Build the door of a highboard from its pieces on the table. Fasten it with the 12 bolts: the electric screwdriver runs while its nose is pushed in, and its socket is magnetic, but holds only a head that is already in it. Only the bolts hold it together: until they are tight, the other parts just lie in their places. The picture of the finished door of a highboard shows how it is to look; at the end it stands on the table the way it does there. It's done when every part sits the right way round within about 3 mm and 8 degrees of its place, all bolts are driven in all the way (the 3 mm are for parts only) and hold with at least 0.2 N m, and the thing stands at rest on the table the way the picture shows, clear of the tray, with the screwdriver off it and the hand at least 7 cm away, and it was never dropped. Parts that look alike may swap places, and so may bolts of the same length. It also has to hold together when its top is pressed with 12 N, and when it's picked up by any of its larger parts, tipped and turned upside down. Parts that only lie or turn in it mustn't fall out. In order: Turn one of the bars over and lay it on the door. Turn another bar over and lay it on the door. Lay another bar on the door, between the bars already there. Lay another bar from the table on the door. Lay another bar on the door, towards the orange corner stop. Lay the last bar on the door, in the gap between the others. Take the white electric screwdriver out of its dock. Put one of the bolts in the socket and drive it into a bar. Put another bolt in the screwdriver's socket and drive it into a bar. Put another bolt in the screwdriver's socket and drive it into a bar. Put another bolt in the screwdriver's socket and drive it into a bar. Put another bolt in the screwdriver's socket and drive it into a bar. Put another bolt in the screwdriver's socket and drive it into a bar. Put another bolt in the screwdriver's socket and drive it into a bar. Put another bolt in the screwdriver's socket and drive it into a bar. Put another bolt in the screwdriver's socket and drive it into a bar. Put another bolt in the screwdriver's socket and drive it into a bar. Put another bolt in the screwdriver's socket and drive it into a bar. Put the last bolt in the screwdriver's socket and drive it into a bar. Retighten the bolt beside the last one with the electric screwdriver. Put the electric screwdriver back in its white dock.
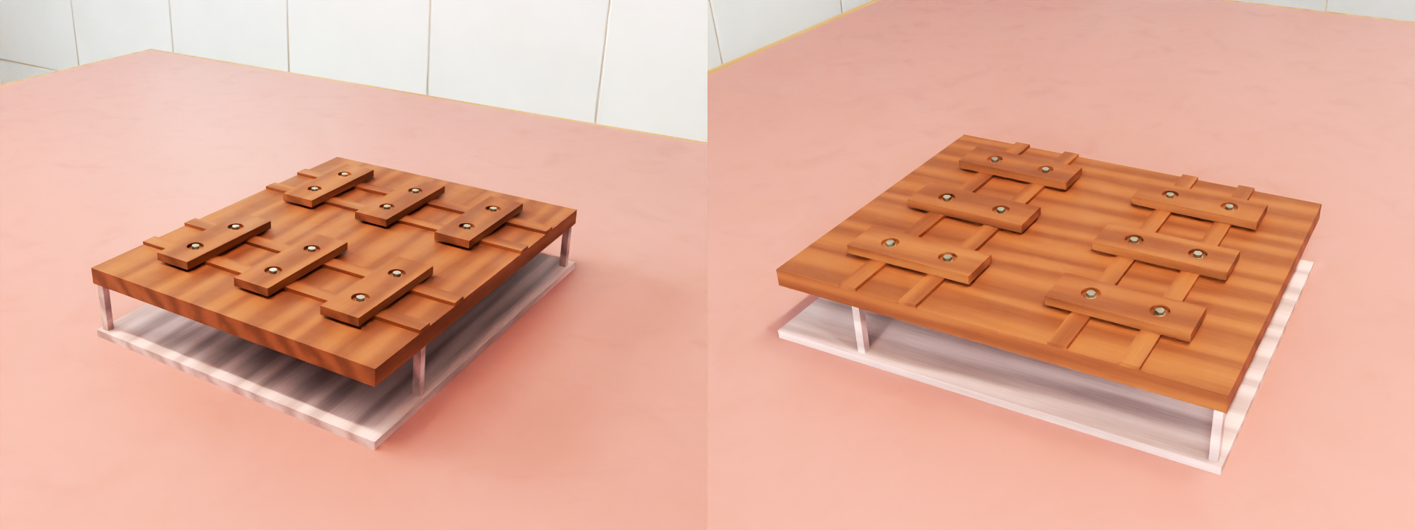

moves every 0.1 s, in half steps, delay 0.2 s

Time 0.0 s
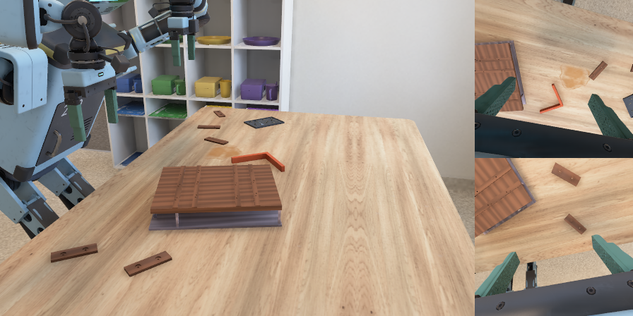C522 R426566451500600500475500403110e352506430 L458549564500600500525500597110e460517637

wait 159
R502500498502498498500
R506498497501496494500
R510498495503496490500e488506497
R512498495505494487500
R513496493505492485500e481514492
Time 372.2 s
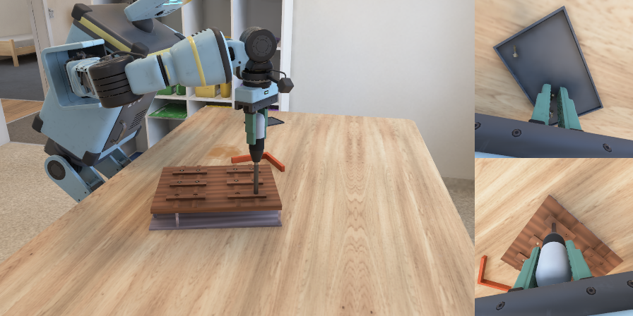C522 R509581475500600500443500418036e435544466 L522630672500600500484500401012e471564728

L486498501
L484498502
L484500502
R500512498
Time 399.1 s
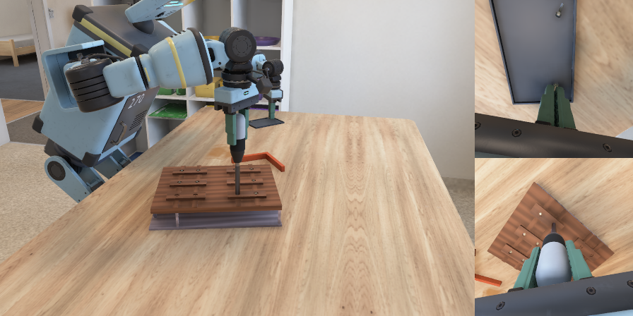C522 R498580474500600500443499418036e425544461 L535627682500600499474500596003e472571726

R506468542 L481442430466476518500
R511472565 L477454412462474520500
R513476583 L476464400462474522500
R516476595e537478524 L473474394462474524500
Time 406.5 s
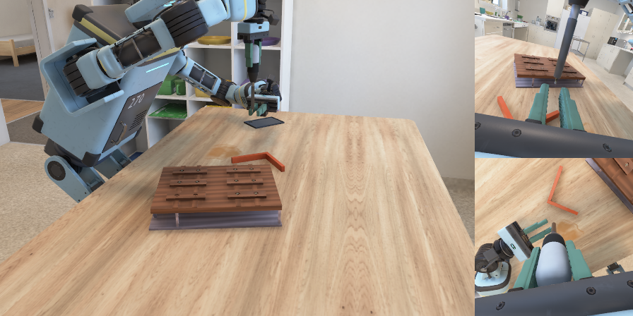C522 R510554577500600500443500418036e465518518 L513594584467509406406497533017e482602695

R467510409 L496520583551492529497
R462514401 L495524591560486532500
R462516401e453516410 L496524595562480532500
R462516399 L496524599562476532500
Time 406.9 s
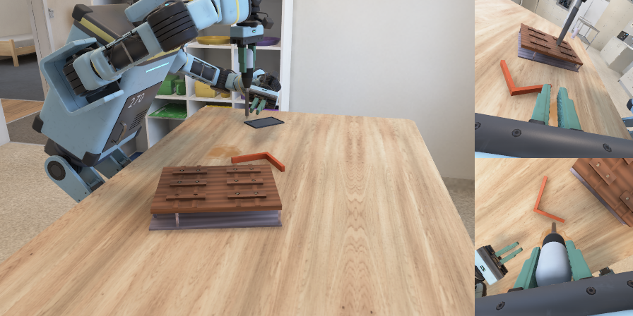C522 R504557558500600500443500418036e458520499 L512598602469535412407469521011e481588710

R460514400 L496526599561472530500
R460514400e438520422 L498526599559468526500
R462516399 L498526601559464522500
R462514399 L496524603558460520503
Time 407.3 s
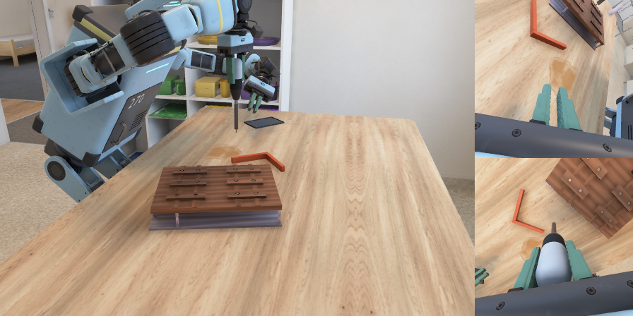C522 R495561536500600500443500418036e445524480 L512604624475565429417448482011e476574722

R462516399 L496522601556456518500
R464516399e426526447 L498522601554454513497
R464514399 L498526601553452509497
R464512399 L498530597553448505500
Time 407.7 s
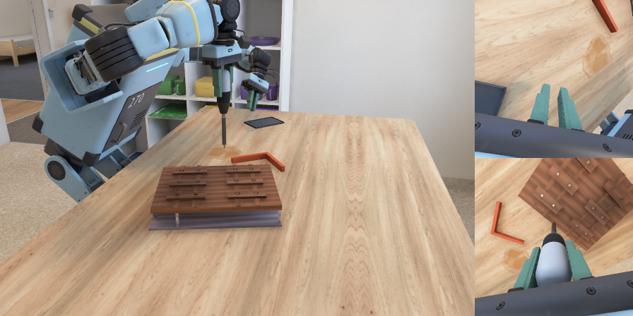C522 R487565513500600500443500418036e430531466 L511609646484588455438456436008e469565729

R464514399 L499538589550448501500
R464516399 L500544576546450495500
R466518405e431522479 L500546562538456494500
R467522413 L500538542528470495500e498502500
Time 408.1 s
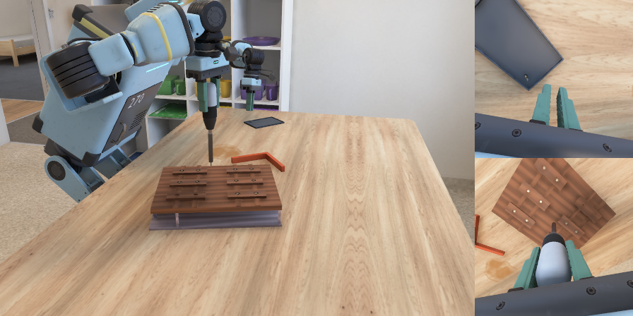C522 R479568491500600500443500418036e414538458 L511617666495599486470486406011e463561733

R472522426e448522487 L500524522518482494503
R483520449 L501512508508492497500e502498500
R489518471 L498508502502498500497
R497500488
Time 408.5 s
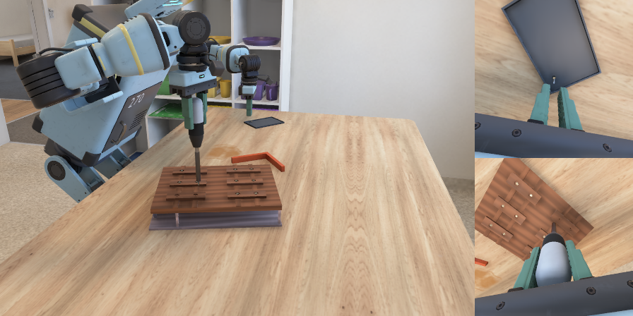C522 R473574475499600500443500418036e402542455 L510623672499600500486500401014e463562733

hold
R500498500 L500500500
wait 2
L500500500500500500503
hold
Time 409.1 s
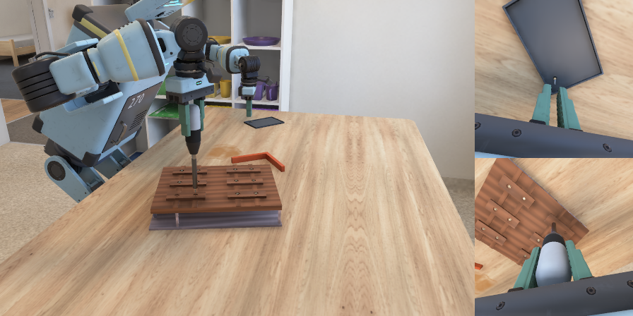C522 R472575473499600500443500418036e401542455 L511623672500600500486500401011e463562733

L500500500500500500497
hold
hold
hold
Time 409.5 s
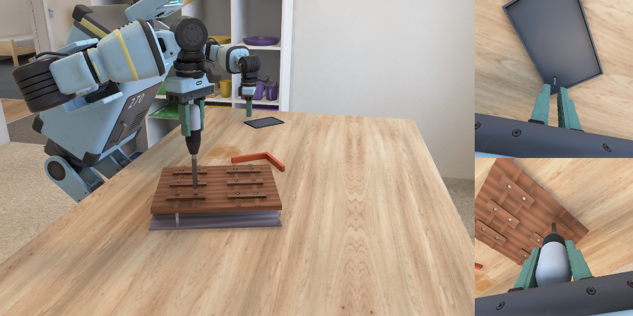C522 R472575473499600500443500418036e401542455 L511623672500600500486500401011e463562733

hold
hold
L500500500500500500503
hold
L500500500500500500497
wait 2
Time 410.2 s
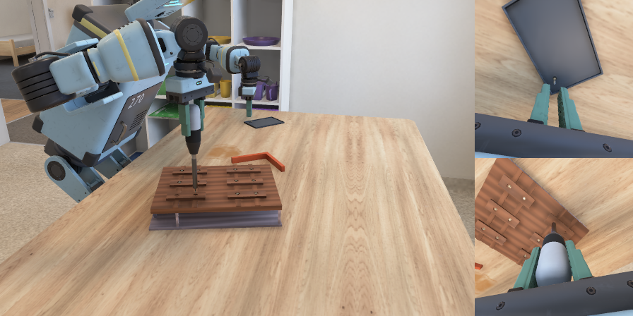C522 R472575473499600500443500418036e401542455 L511623672500600500486500401011e463562733

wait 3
L500500502500500500503
hold
L500500500500500500497
hold
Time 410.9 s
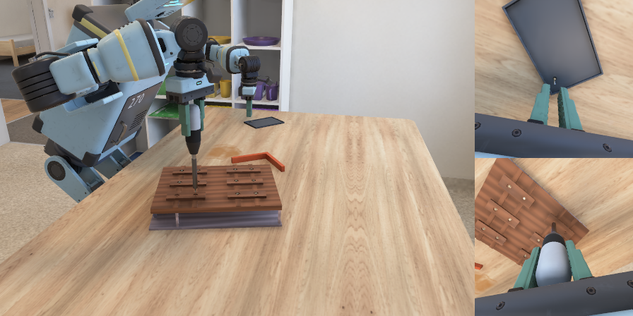C522 R472575473499600500443500418036e401542455 L511623672500600500486500401014e463562733

hold
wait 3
L500500500500500500503
hold
L498500500500500500497
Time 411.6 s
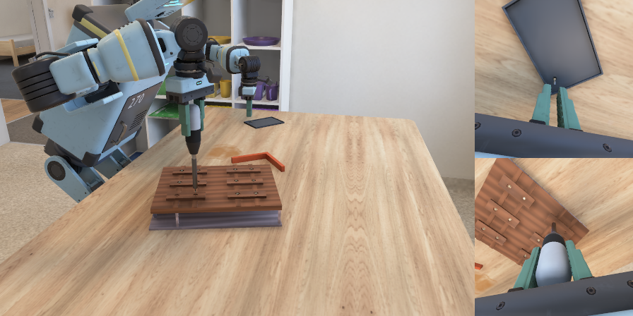C522 R472575473499600500443500418036e401542455 L511623672500600500486500401013e463562733

hold
L500500502
hold
hold
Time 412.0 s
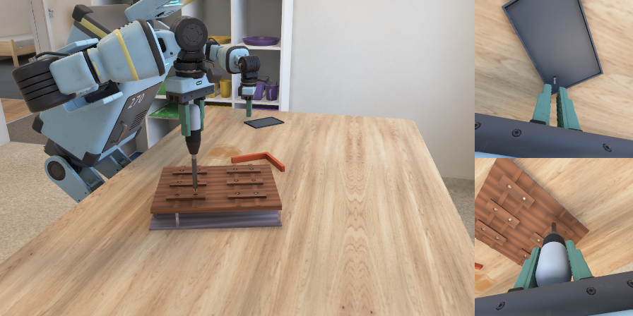C522 R472575473499600500443500418036e401542455 L511623672500600500486500401010e463562733

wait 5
R500502500
R498508502
R498510502
R498510500
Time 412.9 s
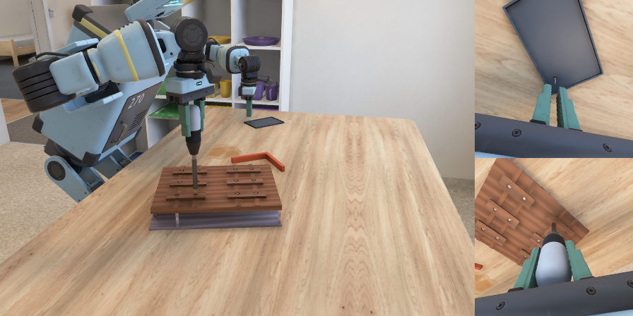C522 R472576473500600500443500418036e401543455 L511623672500600500486500401010e463562733

R500512500
R500512500
R500510500
R500510500
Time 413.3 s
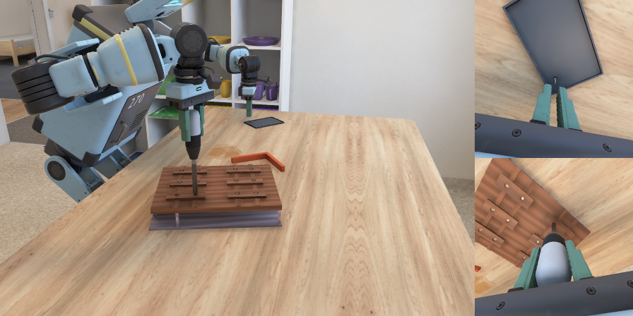C522 R472579473500600500443500418036e400544455 L511623672500600500486500401010e463562733

R500512500
hold
hold
hold
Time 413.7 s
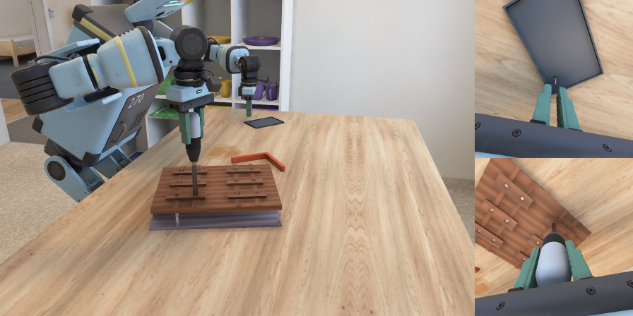C522 R472579473500600500443500418036e400544455 L511623672500600500486500401010e463562733

Re508534497
R500510500
hold
L502496498
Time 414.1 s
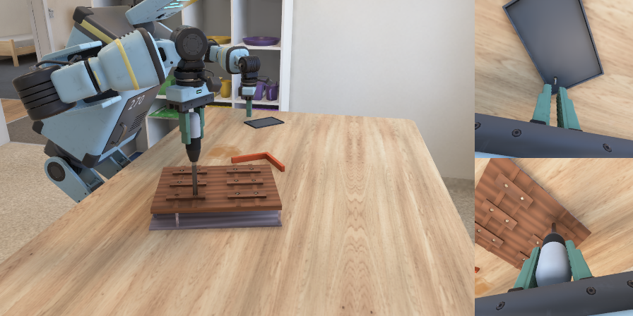C522 R472580473500600500443499418036e401548455 L510624673499600500486500401010e463564733

R500510500
R500510500
R500512500
hold
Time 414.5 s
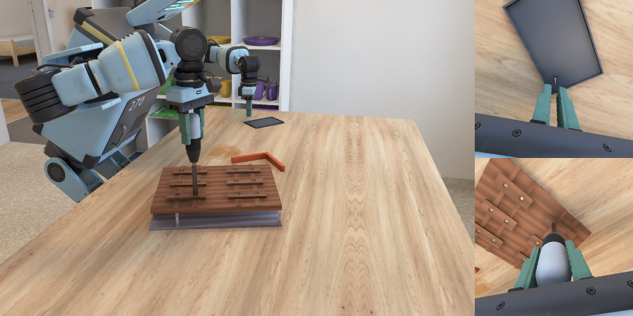C522 R472580473500600500443499418036e401548455 L511623672500600500486500401010e463564733

hold
hold
R500512500
hold
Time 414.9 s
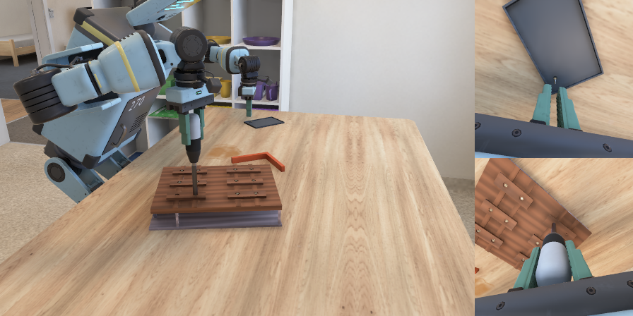C522 R472580473500600499443499418036e401548455 L511623672500600500486500401010e463564733

hold
hold
hold
hold
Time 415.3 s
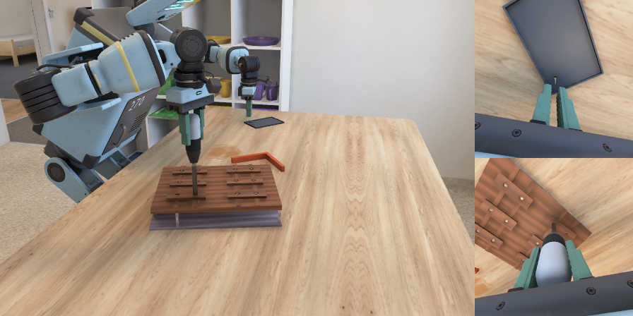C522 R472580473500600499443499418036e401548455 L511623672500600500486500401010e463564733

R500512500
hold
hold
hold
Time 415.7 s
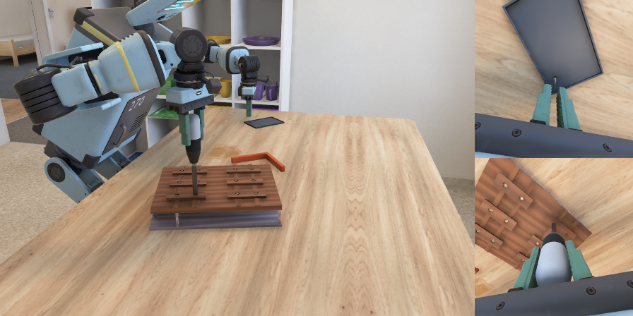C522 R472580473500600499443499418036e401549455 L511623672500600500486500401010e463564733

hold
R500512500
hold
L504502500
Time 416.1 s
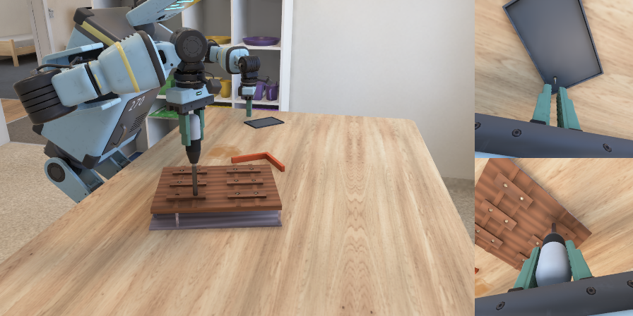C522 R472580473500600499443499418036e401549455 L511623672500600500486500401010e463564733

L512512499500498500500
L520522496500496500500
R500512500 L518528498500496500500
L512528499
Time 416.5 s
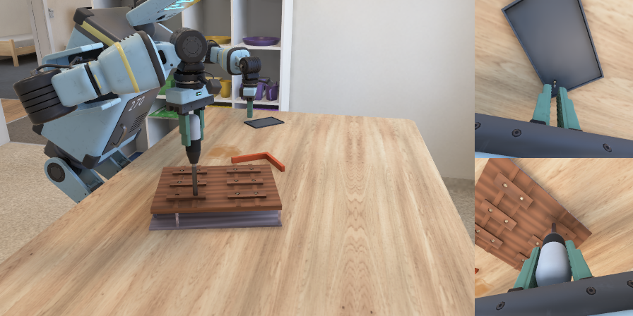C522 R472581473500600499443499418036e401549455 L513626672500600500488500401010e465565732

L506520499
L502512498
hold
R500512500
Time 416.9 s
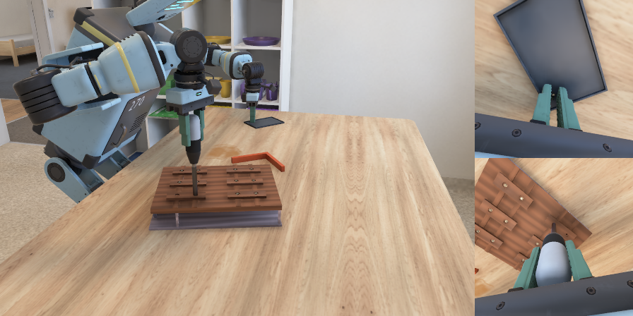C522 R472581473500600499443499418036e401549455 L514630672500600500488500401010e466567731

L500500500
hold
L500500500500500502490
hold
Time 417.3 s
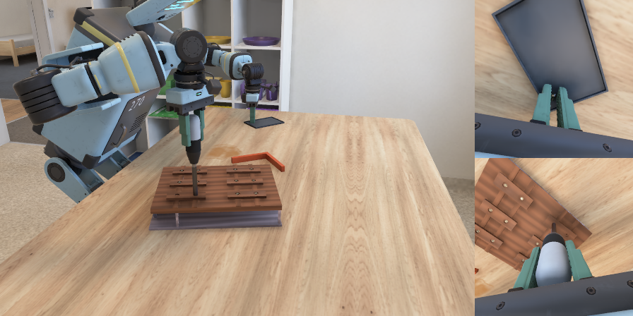C522 R472581473500600499443499418036e401549455 L514630672500600500488500401010e466567731

hold
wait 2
L504498498
L508496495
L513496491
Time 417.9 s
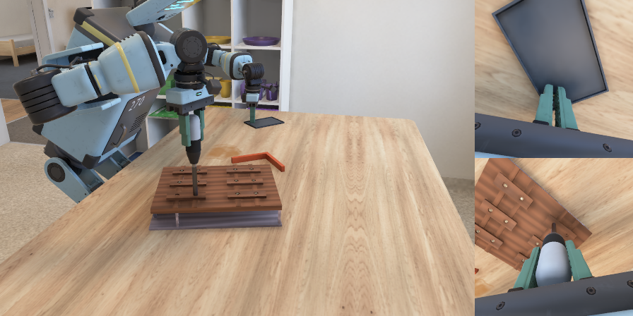C522 R472581473500600499443499418036e401549455 L514630672499600500488500401006e466567731

L517498488
L515502492
L510506495
hold
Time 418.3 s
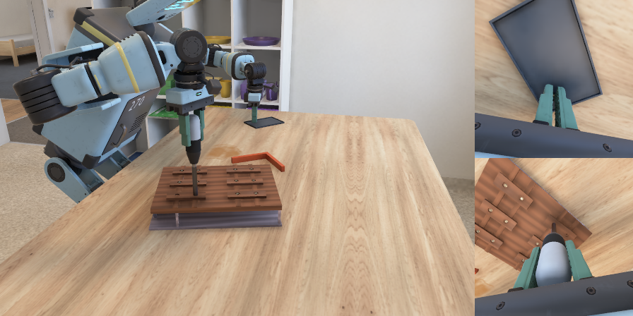C522 R472581473500600499443499418036e401549455 L517630670499600500488500401006e469568729

L500502500500500500515
L500500500500500500506
hold
hold
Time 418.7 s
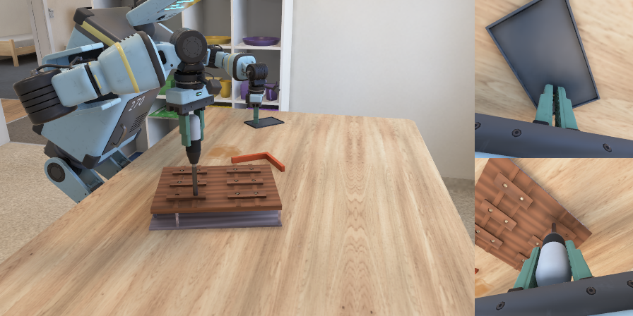C522 R472581473500600499443499418036e401549455 L518630670499600500488500401017e469569729

L500500500
L494500501
L486500499
L482498500
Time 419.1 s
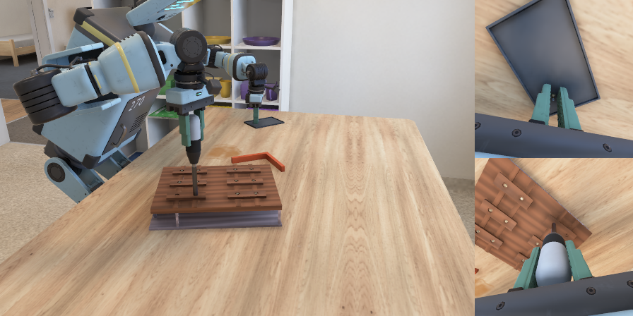C522 R472581473500600499443499418036e401549455 L518630670499600500488500401012e469569729

L484498500
L490500499
hold
L500500500
